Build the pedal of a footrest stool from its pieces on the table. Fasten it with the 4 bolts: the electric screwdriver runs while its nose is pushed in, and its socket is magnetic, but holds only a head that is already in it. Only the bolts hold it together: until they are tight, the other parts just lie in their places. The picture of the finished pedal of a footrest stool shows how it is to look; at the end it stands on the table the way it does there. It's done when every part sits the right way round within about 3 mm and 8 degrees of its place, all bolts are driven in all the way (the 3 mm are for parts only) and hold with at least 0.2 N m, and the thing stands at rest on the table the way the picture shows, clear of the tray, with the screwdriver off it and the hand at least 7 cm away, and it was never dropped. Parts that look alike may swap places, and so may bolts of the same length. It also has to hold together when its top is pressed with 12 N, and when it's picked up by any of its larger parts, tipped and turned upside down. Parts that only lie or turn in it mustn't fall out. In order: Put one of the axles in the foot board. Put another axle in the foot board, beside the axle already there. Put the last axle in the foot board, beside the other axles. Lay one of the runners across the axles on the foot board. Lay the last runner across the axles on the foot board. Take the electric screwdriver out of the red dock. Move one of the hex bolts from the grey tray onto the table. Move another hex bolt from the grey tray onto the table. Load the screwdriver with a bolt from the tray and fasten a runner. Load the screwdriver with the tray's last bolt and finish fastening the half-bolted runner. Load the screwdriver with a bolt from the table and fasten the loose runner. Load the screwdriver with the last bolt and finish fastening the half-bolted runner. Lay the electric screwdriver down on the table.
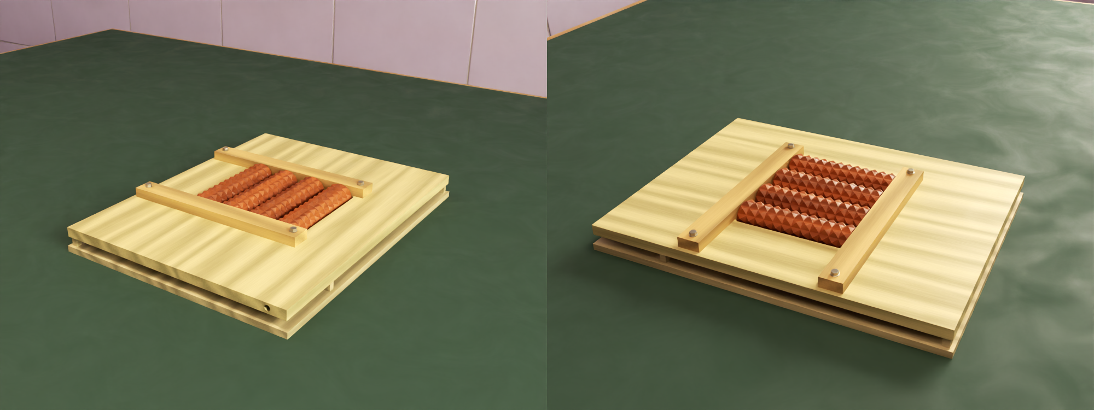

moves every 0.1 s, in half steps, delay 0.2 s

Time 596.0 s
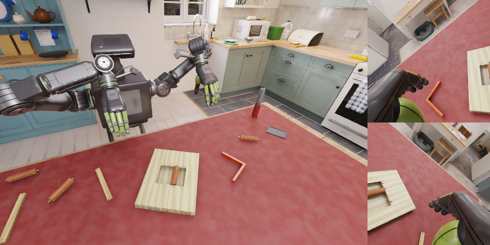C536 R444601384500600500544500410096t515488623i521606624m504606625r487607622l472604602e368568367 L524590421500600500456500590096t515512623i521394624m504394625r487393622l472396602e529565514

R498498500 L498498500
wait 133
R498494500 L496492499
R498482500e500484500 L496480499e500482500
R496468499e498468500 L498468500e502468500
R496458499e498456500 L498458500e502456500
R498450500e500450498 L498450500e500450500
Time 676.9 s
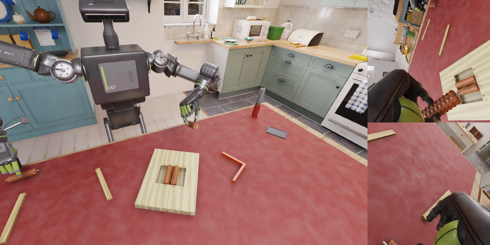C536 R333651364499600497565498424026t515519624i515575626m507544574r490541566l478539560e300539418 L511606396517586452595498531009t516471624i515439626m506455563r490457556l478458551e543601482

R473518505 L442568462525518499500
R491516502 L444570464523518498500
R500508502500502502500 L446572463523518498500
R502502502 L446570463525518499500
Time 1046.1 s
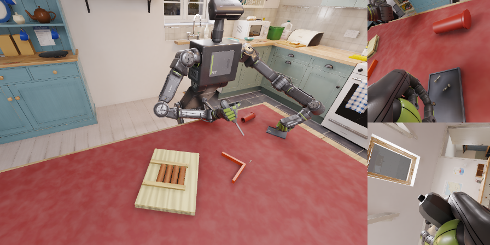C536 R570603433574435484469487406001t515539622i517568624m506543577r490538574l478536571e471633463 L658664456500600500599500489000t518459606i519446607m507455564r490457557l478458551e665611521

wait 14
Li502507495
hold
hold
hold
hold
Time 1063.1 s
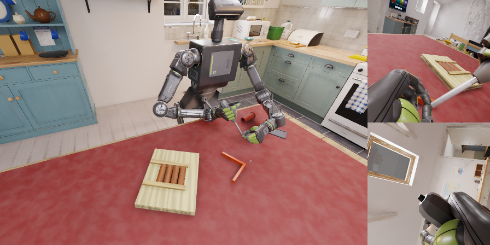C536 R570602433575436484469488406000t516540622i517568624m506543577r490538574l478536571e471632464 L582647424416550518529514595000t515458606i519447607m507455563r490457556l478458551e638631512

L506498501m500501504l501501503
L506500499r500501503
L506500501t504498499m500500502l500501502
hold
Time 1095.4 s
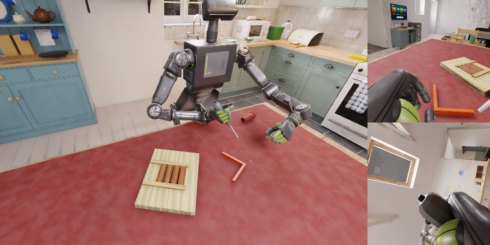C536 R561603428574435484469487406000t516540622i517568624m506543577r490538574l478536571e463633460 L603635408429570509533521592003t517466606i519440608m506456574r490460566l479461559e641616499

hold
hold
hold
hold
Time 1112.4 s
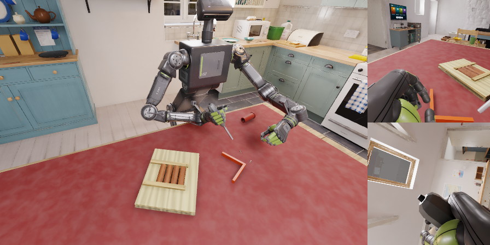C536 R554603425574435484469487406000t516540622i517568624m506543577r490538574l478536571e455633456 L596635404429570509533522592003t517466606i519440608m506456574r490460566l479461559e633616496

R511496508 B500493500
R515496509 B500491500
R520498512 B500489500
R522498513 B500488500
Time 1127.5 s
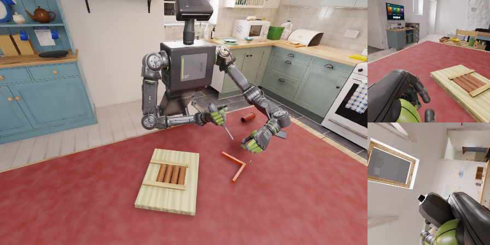C536 R555604425574435484469487406000t516540622i517568624m506543577r490538574l478536571e456644449 L569635392429570509533522592003t517466606i519440608m506456574r490460566l479461559e606616483

R483504523484484509500 L521502516500516478500
R480506529481480513500 L527504520499520473500
R480504531479476512500 L529506520500522471500
R479504533477476512500 L529506520500522471500
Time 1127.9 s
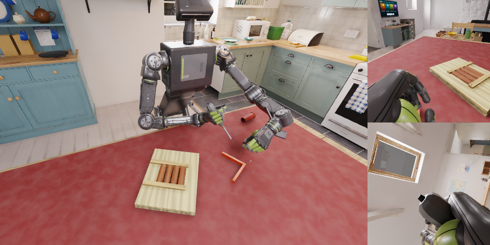C536 R553605428577437495477479405000t516540622i517568624m506543577r490538574l478536571e450642446 L573636394437577514542518589003t517466606i519440608m506456574r490460566l479461559e608613482

R479504533477476512500 L530506522498522471500
R477504532477476514500 L532506523498522469500
R479504533477474514500 L534506523500522469500
R479506533475474511500 L532506523500522469500
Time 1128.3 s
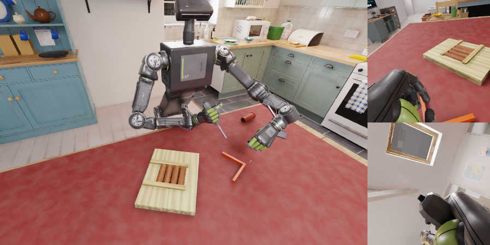C536 R548607436581445519496463407000t516540622i517568624m506543577r490538574l478536571e440635439 L580638398458588522559508581003t517466606i519440608m506456574r490460566l479461559e611607480

R479506533475476511500 L531508520500520471500
R481506533477476514500 L531508520500520471500
R481506533477476514500 L530508524500522469500
R481504533477476512500 L530508524498522469500
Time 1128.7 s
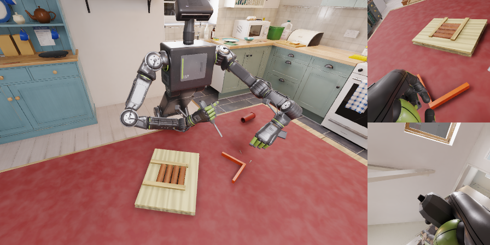C536 R544609444580458542517448416000t516540622i517568624m506543577r490538574l478536571e432627432 L589641403483595526571493570003t517466606i519440608m506456574r490460566l479461559e613603479

R481504533477476512500 L530510524498522471500
R481504533475474513500e489452465 L530512524500522471500
R483504533475474513500 L530510522500522471500
R483502533477476514500 L530510522500520471500
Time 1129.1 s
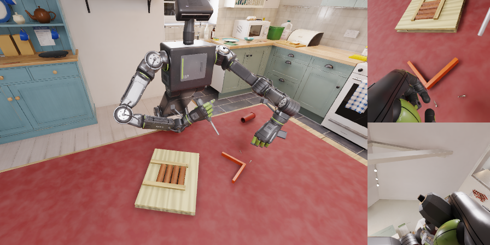C536 R539611452574473562536438430000t516541622i517568624m506543577r490538574l478536571e428619426 L597643408510596526578477558003t517466606i519440608m506456574r490460566l479461559e616600481

R483502535477476514500 L530510524500520471500
R483502533475476511500 L529510526500522471500
R484502531477478512500 L531510527500522469500
R487504526482480511500 L531510527500522471500
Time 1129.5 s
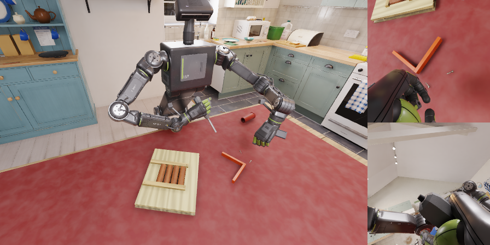C536 R536613458564490576552433447000t516541622i517568624m506543577r490538574l478536571e426610420 L604646412532592523580461547003t517466606i519440608m506456574r490460566l479461559e618599483

R490502520484484507500 L538510532498520479500e523492529
R493498515489490504500 L543512541498520491500
R496496507493496503500 L550512555499518506500
R499498504 L556512566500516518500
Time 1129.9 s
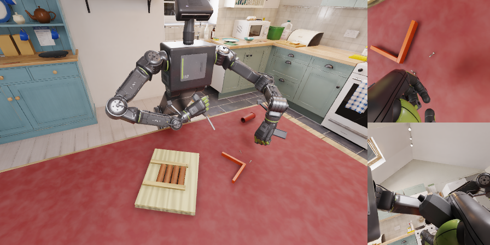C536 R532615465550507586565431468000t516541622i517568624m506543577r490538574l478536571e427603416 L613648418555582514576443532003t517466606i519440608m506456574r490460566l479461559e622598488

L563512574501516527500
L566512576500516531500
L566512576500516533500
L565512574500516533500
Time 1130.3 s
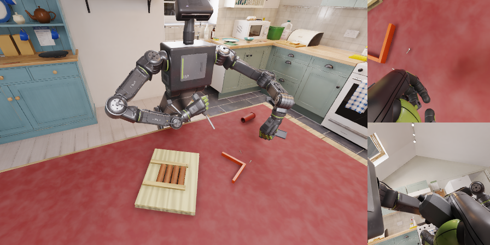C536 R531615466549509587566431470000t516541622i517568624m506543577r490538574l478536571e427602416 L623651429550586507584450523003t517466606i519440608m506456574r490460566l479461559e630598504

L565514574500516533500
L564516576502516533500
L559518573502516531500
L556522566500514529500
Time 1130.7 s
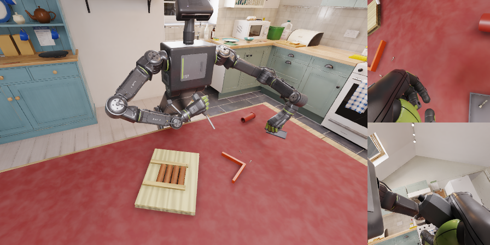C536 R532615466549509587566431470000t516541622i517568624m506543577r490538574l478536571e427602416 L639655447524597501596476511003t517466606i519440608m506456574r490460566l479461559e633597517

L543526551500512522500
L528526534499508514500
L513522517501504506500
L503514507502502500500
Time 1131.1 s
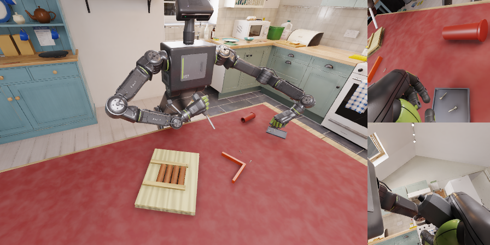C536 R532615466549509587566431470000t516541622i517568624m506543577r490538574l478536571e427602416 L650660460504600500600496502003t517466606i519440608m506456574r490460566l479461559e633598517

L498506502
hold
hold
hold
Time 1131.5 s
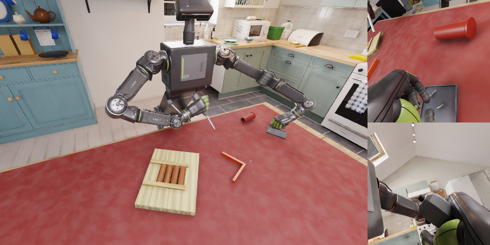C536 R532615466549509587566431470000t516541622i517568624m506543577r490538574l478536571e427602416 L653665464499600500600501498003t517466606i519440608m506456574r490460566l479461559e632600514

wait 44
L497502504500502500500
L498508508500506500500
L496512509500508500500
L494514509500508500500
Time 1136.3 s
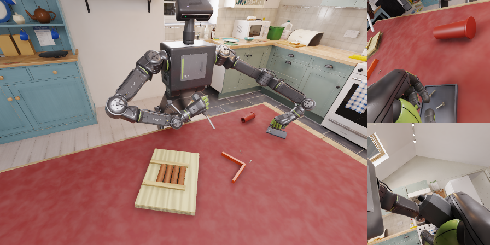C536 R532615466549509587566431470000t516541622i517568624m506543577r490538574l478536571e427602416 L653665464500600500600500498003t517466606i519440608m506456574r490460566l479461559e632600514

L495514507
L497514505500502500500
L497508504
L498504502
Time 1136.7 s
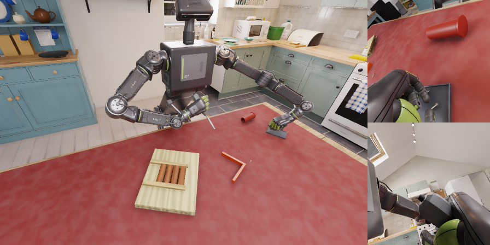C536 R532615466549509587566431470000t516541622i517568624m506543577r490538574l478536571e427602416 L652669466500600500600500493003t517466606i519440608m506456574r490460566l479461559e631601514

hold
hold
hold
hold
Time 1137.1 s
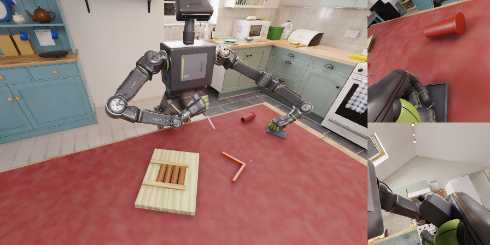C536 R532615466549509587566431470000t516541622i517568624m506543577r490538574l478536571e427602416 L652671466499600500600501492003t517466606i519440608m506456574r490460566l479461559e631602513

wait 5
Li499501499
hold
L498498502i500501500
L498500502
hold
L498500500
hold
hold
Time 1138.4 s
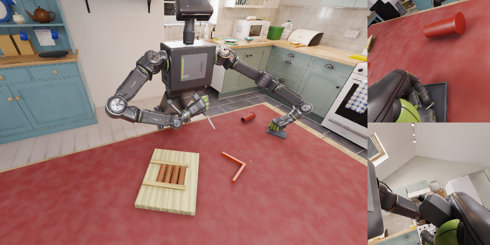C536 R532615466549509587566431470000t516541622i517568624m506543577r490538574l478536571e427602416 L652671466499600500600501492002t517466606i518441608m506456574r490460566l479461559e631602513

L498498502i500501500
L498500502t501497499i501503499m500500499r500500499l500500499
Lt501495498i501505498m500500497r500500497l501500497
hold
Li500503499m500500497r500500497l501499497
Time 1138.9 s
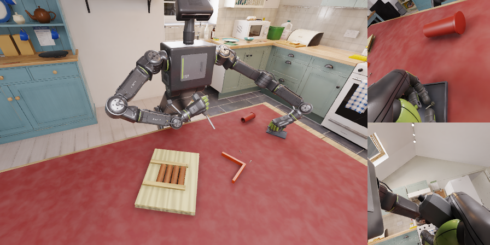C536 R532615466549509587566431470000t516541622i517568624m506543577r490538574l478536571e427602416 L652671466499600500600501492000t518464606i519443607m506456573r490460565l479461559e630602513

Lt500498499i500502499m500500497r500500497l501499498
Lt500499500i500501500m500500497l500500498
L498498502i500501500m500500497r500500497l500500498
Lm500500497l500500498
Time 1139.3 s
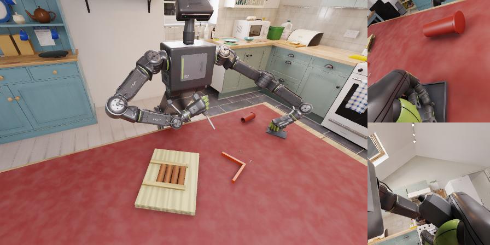C536 R532615466549509587566431470000t516541622i517568624m506543577r490538574l478536571e427602416 L652672466499600500600501492000t518461605i519446606m506456569r491460561l480460555e630602513

L498500502t500497499i500503499m500500497r500499497l500499498
Lm500500497l500499498
Lr499499498
Lm500499498r499499499l500499499
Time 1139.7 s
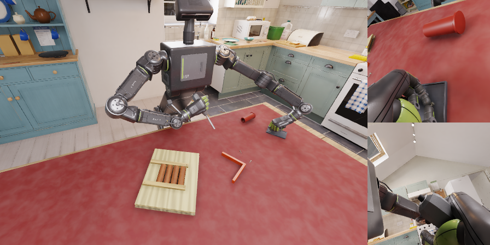C536 R532615466549509587566431470000t516541622i517568624m506543577r490538574l478536571e427602416 L652672466499600500600501492000t518461605i519447606m507456566r491459558l479460553e630602513

hold
L498498500r500498499l500499499
hold
Lt500497499
hold
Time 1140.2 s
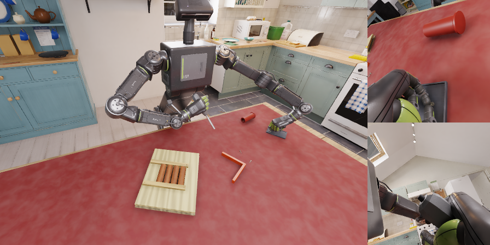C536 R532615466549509587566431470000t516541622i517568624m506543577r490538574l478536571e427602416 L652672466499600500600501492000t518460605i519447606m507455563r490457556l478458551e630602513

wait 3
Le477544493
hold
L499500506500500498500
L499500506
hold
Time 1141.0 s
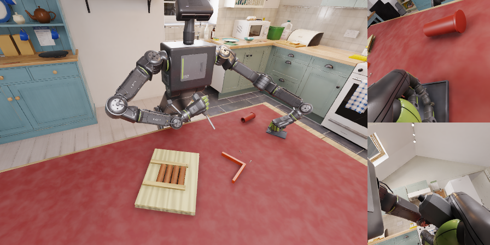C536 R532616466549509587566431470000t516541622i517568624m506543577r490538574l478536571e427603416 L652671465499600500600501492000t518460605i519447607m507455563r490457556l478458551e628607512

hold
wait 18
Lt501496498i501504498
L498494502t501494497i501506498
L498490502
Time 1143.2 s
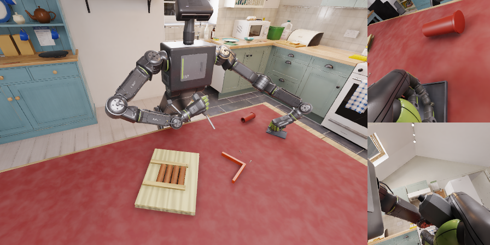C536 R532615466549509587566431470000t516541622i517568624m506543577r490538574l478536571e427602416 L652671466500600500600500492000t518460605i519447607m507455563r490457556l478458551e628608512

L500482502i501506497
L498476502t500493497
L498472500502500500500i501506496
L498474500
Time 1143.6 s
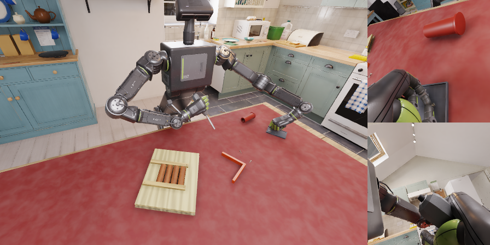C536 R532615466549509587566431470000t516541622i517568624m506543577r490538574l478536571e427602416 L652670466500600500600500492000t518460605i519447607m507455563r490457556l478458551e628607513

L498480500t501493496
L498484502
hold
hold
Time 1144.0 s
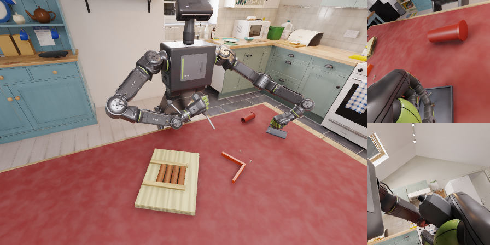C536 R532615466549509587566431470000t516541622i517568624m506543577r490538574l478536571e427602416 L652665466500600501600500492000t518460606i519447607m507455563r490457556l478458551e629606514

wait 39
Li501507496
hold
hold
hold
hold
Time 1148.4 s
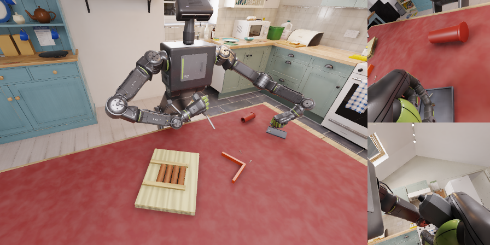C536 R532615466549509587566431470000t516541622i517568624m506543577r490538574l478536571e427602416 L652664466500600501600500492000t518460606i519447607m507455563r490457556l478458551e629606514

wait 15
L496496499
L492484498500498500500
L483472495502496500500
L464470489510490502500e506488509
L443474480515486505500e507484505
L424482473519480506500
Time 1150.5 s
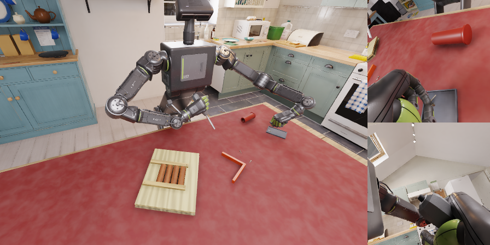C536 R532615466549509587566431470000t516541622i517568624m506543577r490538574l478536571e427602416 L651661465500600501600500493000t518460606i519447607m507455563r490457556l478458551e629606515

L407492467523476507500
L401496464523474507500
L403494462523474507500
L405494463525474507500e484518476
